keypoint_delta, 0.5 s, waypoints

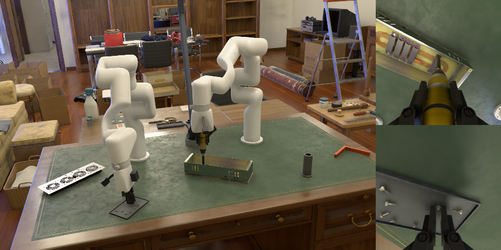R -284 825 1328, 13 99 -3, 18 1 98, 7. L 36 672 1556, 0 100 0, -99 0 -12, 33. Camera 856, -2 36 93, 100 5 0

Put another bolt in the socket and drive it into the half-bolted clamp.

R504502498492500498494500507 L501501500532500505467500497
